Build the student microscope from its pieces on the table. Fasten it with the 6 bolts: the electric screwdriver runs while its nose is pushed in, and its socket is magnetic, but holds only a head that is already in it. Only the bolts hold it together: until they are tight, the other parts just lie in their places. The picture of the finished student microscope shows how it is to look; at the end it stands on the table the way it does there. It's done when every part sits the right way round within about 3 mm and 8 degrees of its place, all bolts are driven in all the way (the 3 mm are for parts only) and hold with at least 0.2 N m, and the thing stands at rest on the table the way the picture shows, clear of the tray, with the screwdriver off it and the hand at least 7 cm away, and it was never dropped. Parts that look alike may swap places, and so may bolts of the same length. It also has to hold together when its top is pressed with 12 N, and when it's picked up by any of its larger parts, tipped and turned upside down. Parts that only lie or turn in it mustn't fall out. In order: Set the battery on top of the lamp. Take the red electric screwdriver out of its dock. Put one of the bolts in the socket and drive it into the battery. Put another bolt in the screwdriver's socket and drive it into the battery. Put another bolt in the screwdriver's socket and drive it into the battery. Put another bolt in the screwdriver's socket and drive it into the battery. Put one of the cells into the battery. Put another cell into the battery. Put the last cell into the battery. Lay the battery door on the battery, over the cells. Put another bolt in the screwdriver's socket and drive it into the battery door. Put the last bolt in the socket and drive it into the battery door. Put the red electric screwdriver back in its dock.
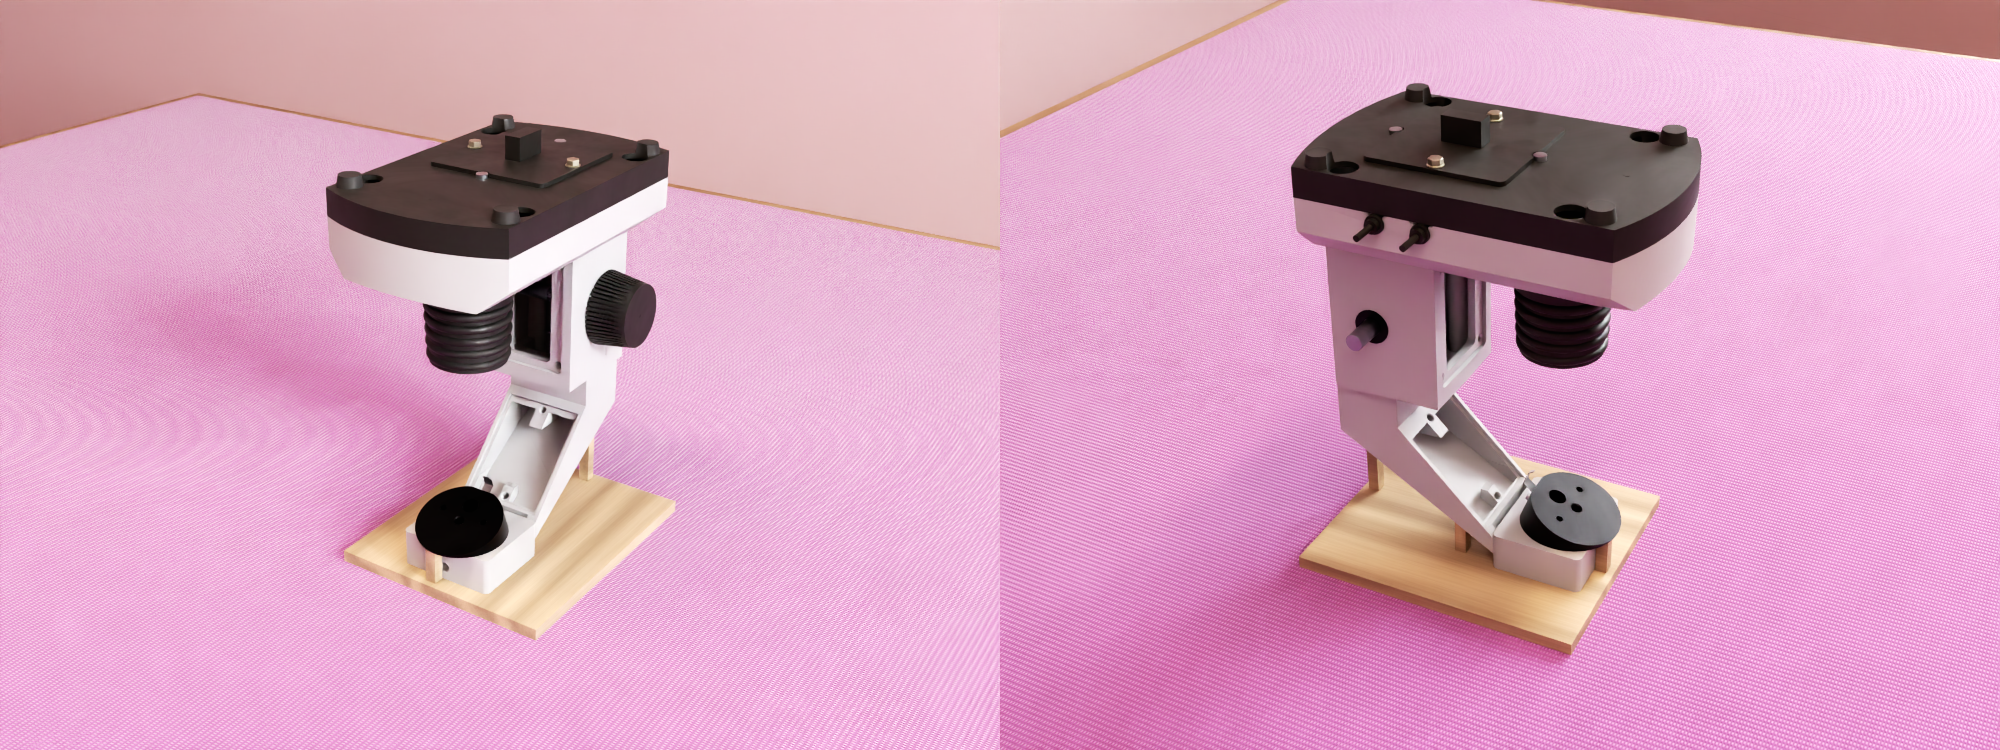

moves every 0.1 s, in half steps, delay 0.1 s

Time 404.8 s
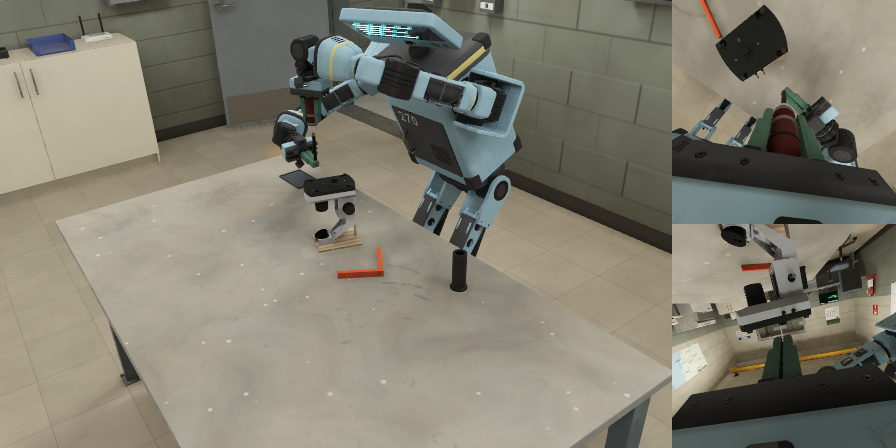C528 R474686706550518415586500550002e469682827 L474650706500600500411500546031e536609661

L500500500500430500500e505484503
L500498500500430500500
L500498500500430500500
L500500500499452501500
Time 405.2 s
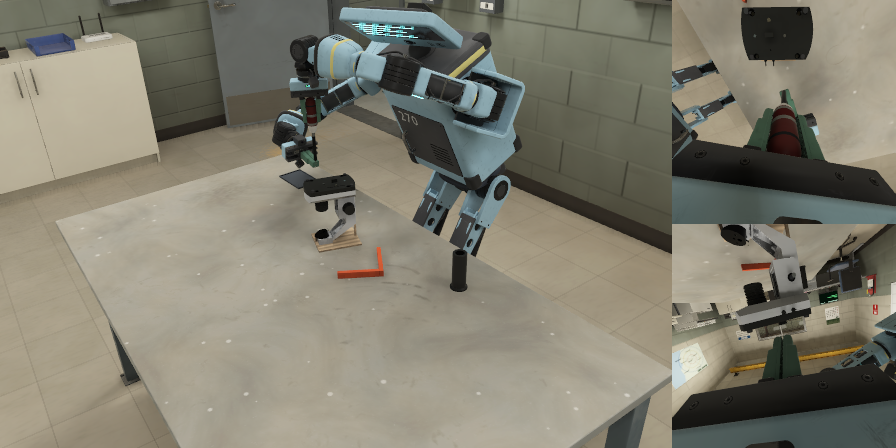C528 R474686706550518415586500550001e469682827 L474650706500600500400500495031e536606662

L500498500499488501500
L500498500499508501500
hold
hold
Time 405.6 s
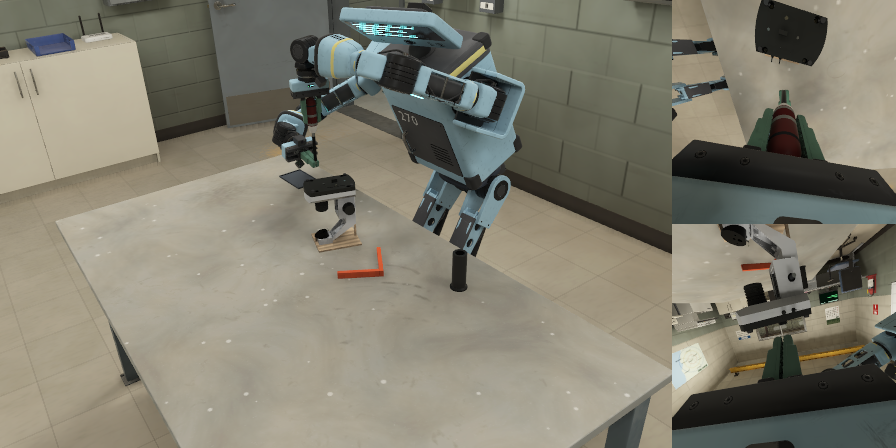C528 R474686706549518415586500550002e469682827 L474650706500600500403500478031e537606662

hold
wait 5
L499496499
hold
L500496500
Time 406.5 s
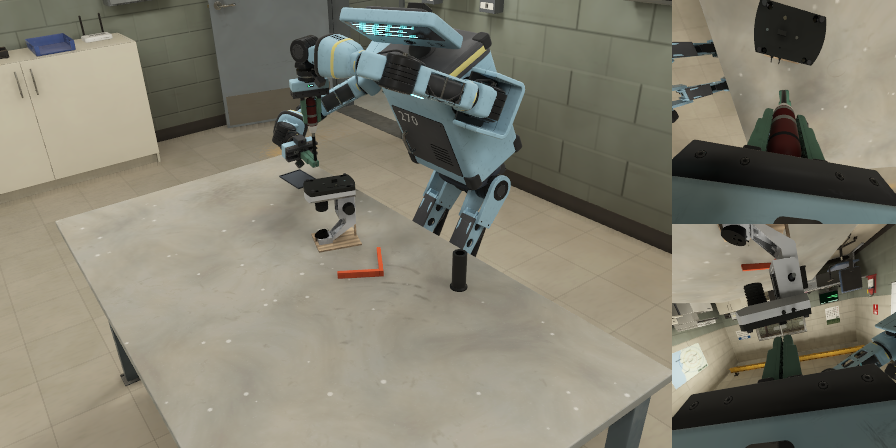C528 R474686706549518415587500550002e469682827 L474650706500600500402500479031e537606662

L500496500
hold
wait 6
R501502501500500500514
R501502501500500500512
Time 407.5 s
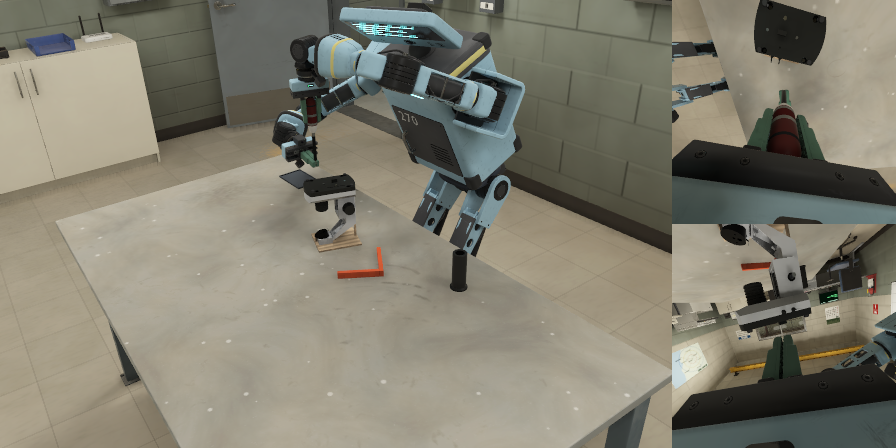C528 R474685706549518415586500550002e469682827 L474650706500600500402500479031e537606662

hold
L500498500500502500500
hold
hold
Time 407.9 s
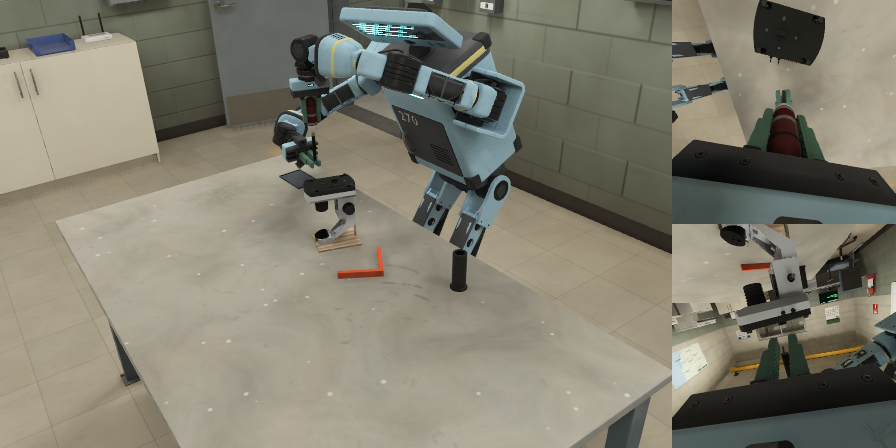C528 R474686706549518415586500550014e469682827 L474649706500600500402500479031e537605662

hold
R499500501
R494498511501500501500 L501494499500502500500
R489496523501500504500 L503488497500506500500
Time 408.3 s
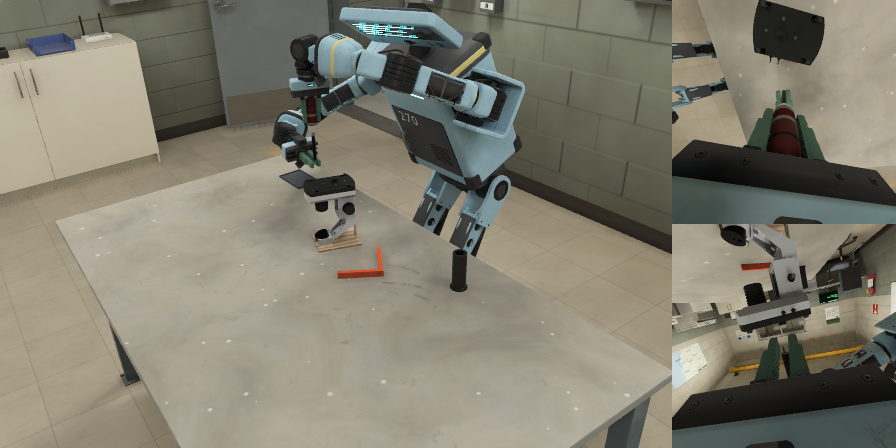C528 R474686706549518415586500550014e469682827 L474649706500600500402500480031e537606662

R482492537504496513500 L509484489500518500500
R479492548507494526500 L516484475500534500500
R477492553508490542500 L522488459501552499500
R479496554511484554500 L531494448501570499500
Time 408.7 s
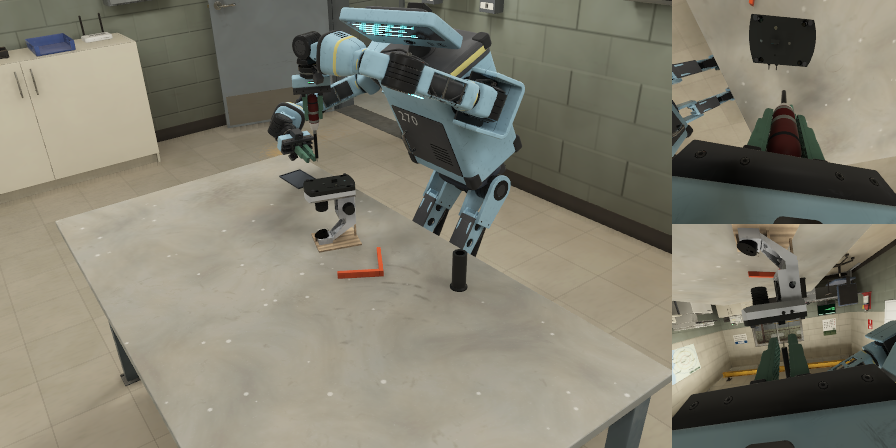C528 R470684715549528417584510553014e468677832 L476647702500600500400500498031e538605660

R477496555515478562500 L534500442500580500500e532512442
R477494555518474565500 L534504442500584500500
R476494557519470563500 L531512451500580500500
R475498560519466561500 L525522462500576500500
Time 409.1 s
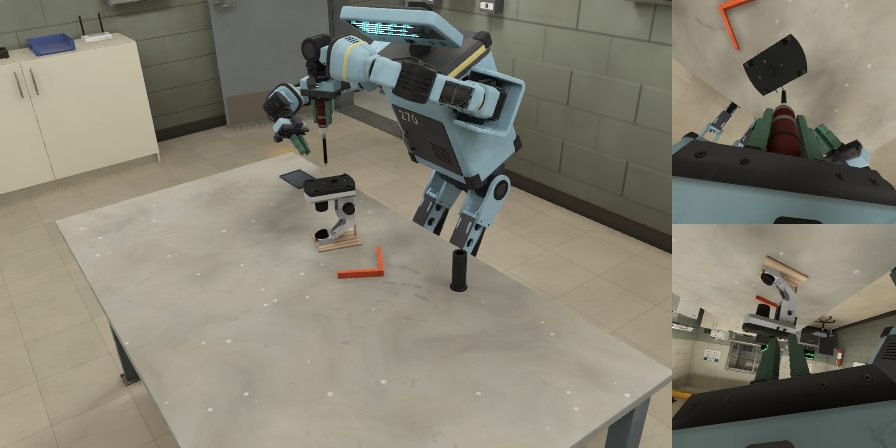C528 R465683727542557430562538568014e466666838 L483647690500600500416499554031e545608648

R475494560519462558500 L516524475499564499500
R477492561522458555500 L506522489499546499500
R475492562525456552500 L501516499500526500500
R475492562527454548500 L500506500500512500500
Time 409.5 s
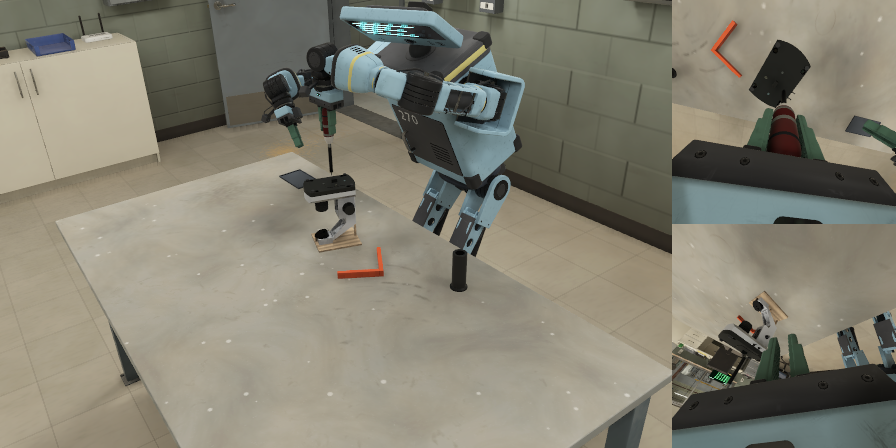C528 R460682740529582451521545587014e464658839 L486652686500600500445500584031e547614642

R475490562529450544500 L500500500
R475488562533448540500
R477488558533450534500
R479488554532450530500
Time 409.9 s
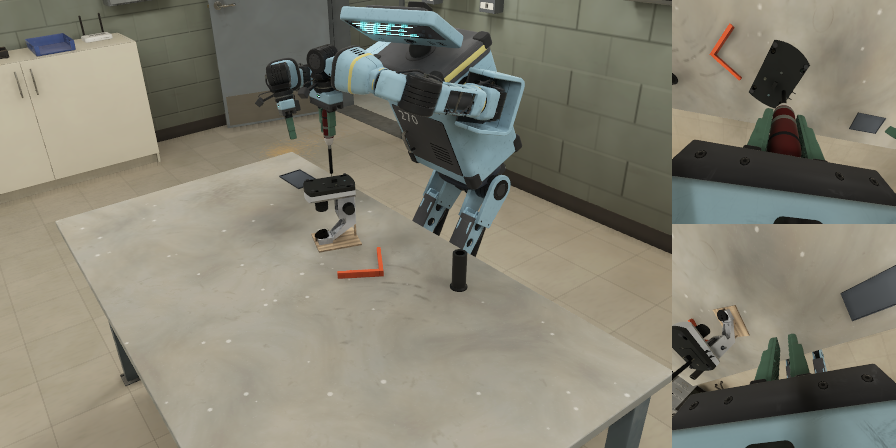C528 R454680754513597479475524594014e462652837 L486653686500600500448500585031e547614641

R483490544528458523500e492476491
R487494530522470515500e493472495 Le503494500
R492496518514482509500
hold
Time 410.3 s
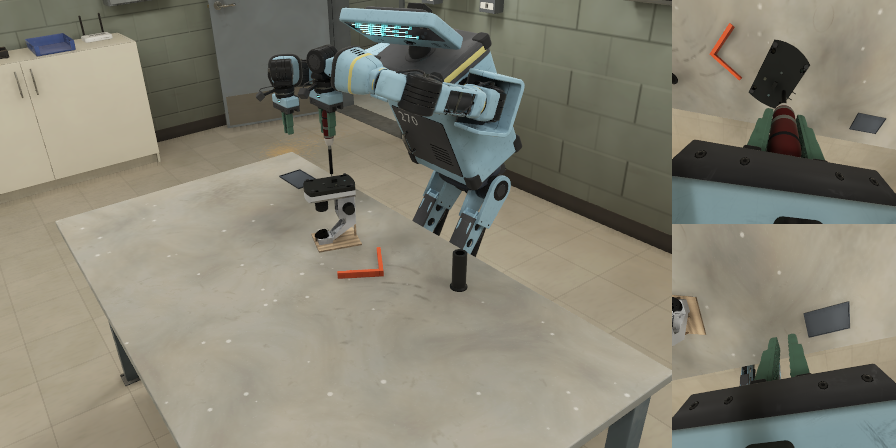C528 R450678762501600499448502586014e461647836 L486653685500600500448500585031e547614641

R501500501501498501500
hold
hold
hold
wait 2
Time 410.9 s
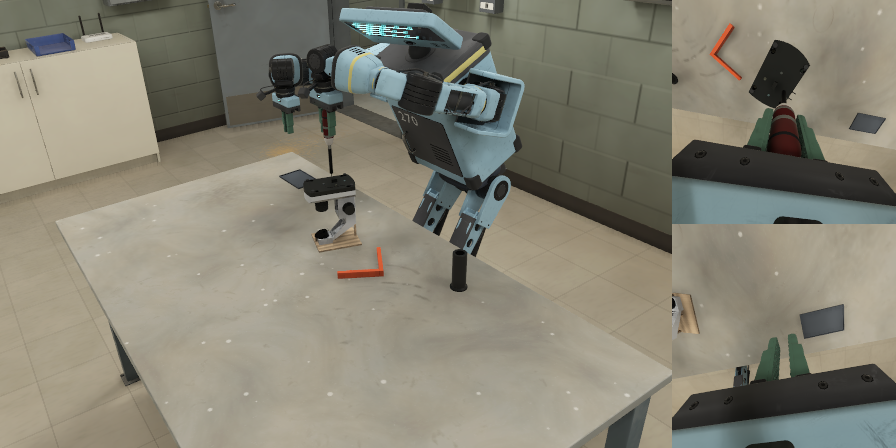C528 R450678762499600500447500585014e461646835 L486653686500600500448500585031e547614642

hold
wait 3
L500502500
L501506501
L501508501
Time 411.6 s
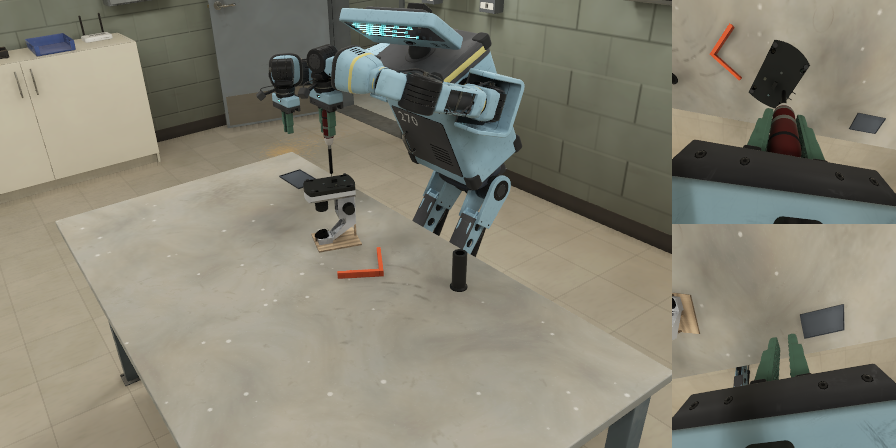C528 R450678762499600500447500585014e461646835 L486653686500600500448500585031e547614642

L500508500
L500508500
L500508500
L500508500
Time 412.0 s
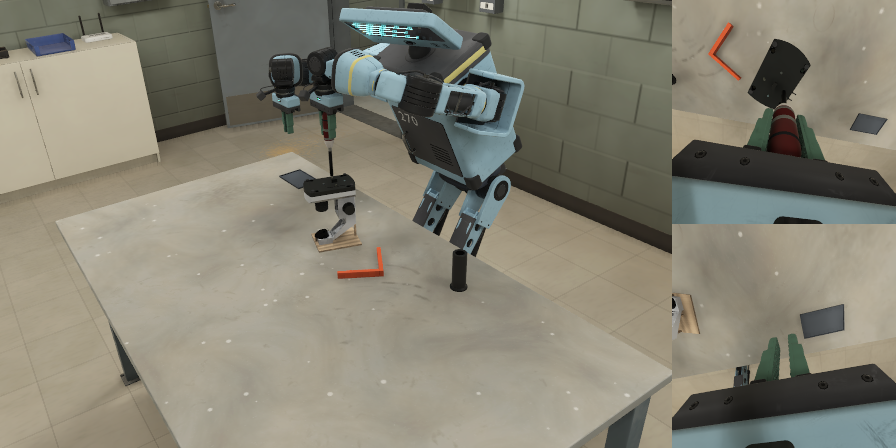C528 R450678762499600500447500585014e461646835 L486655686500600500448500585031e547615641

L500508500
L500506500
L500498500
L500498500
hold
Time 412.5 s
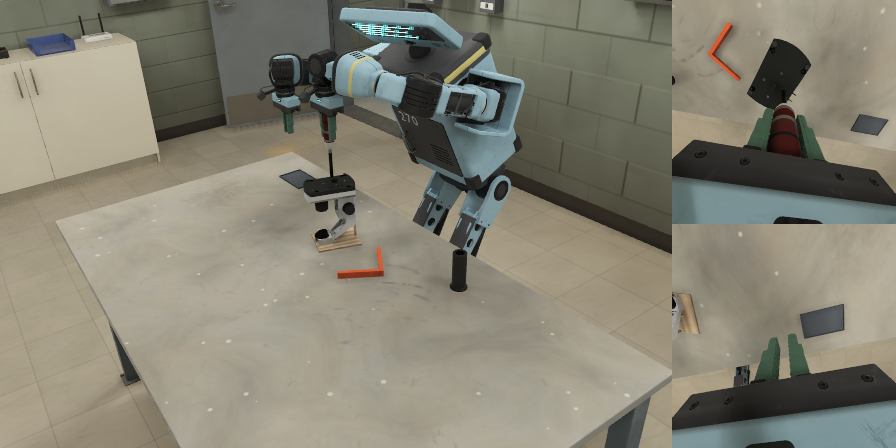C528 R451678762499600500447500585014e461646835 L486656686500600500448500585031e547616641

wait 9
L500502500
L500506500
L500510500
L500514500
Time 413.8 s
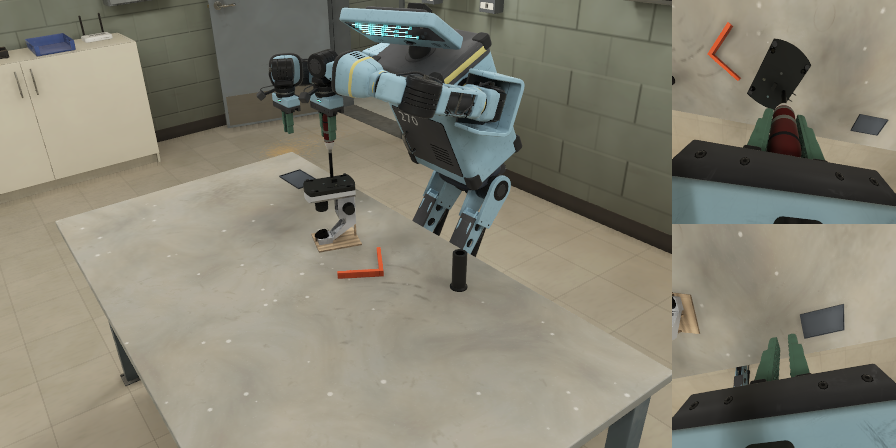C528 R451678762499600500447500585014e461646835 L486656686500600500448500585031e547616641

L500514500501500499500
hold
L500510500
hold
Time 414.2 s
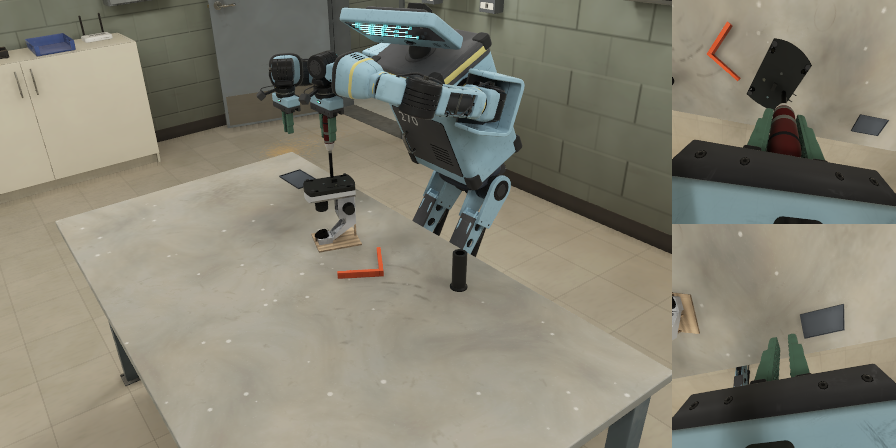C528 R451678762499600500447500585014e461646835 L486657686500600500447500585031e547616641

L500510500
hold
L500512500
hold
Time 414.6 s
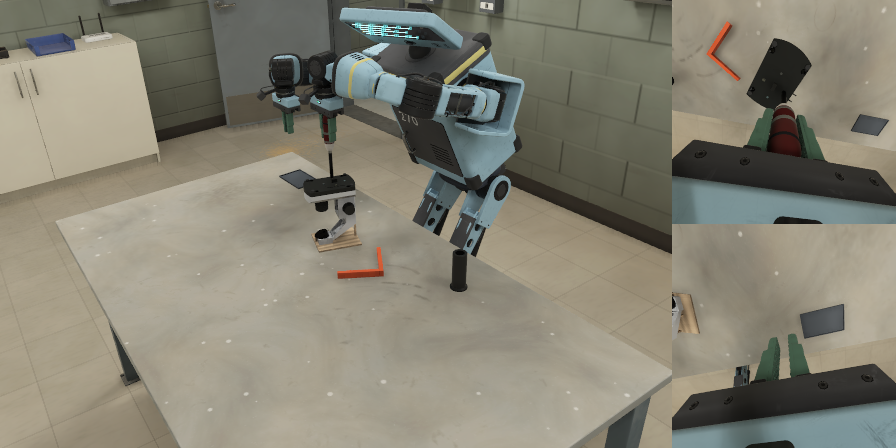C528 R451678763499600500447500585014e461646835 L486657686500600500447500585031e547616641

hold
hold
L500512500
hold
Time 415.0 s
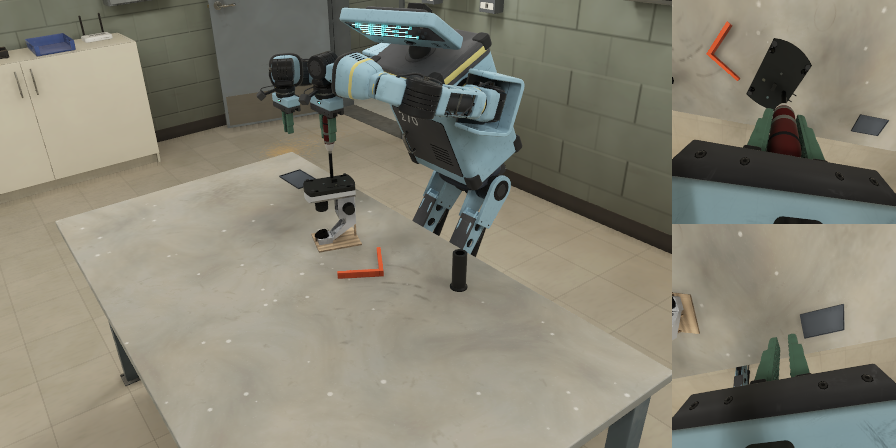C528 R451678763499600500447500585014e461646835 L486658686500600500447500585031e547616641

hold
L501512501
hold
L500512500
